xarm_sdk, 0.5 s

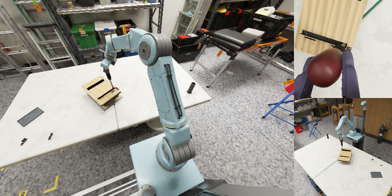R 676 220 297, 26 42 -87, 84 -54 0, 34. Base. Camera 12 159 707, 59 -21 -78, -34 -94 0
arm.set_servo_cartesian([675.9, 219.6, 297.0, -179.7, -29.4, 57.4])
arm.set_gripper_position(406)
base.move(0.0, 0.0, 0.0)

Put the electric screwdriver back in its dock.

arm.set_servo_cartesian([675.0, 219.2, 299.9, -179.0, -29.6, 57.1])
arm.set_gripper_position(304)
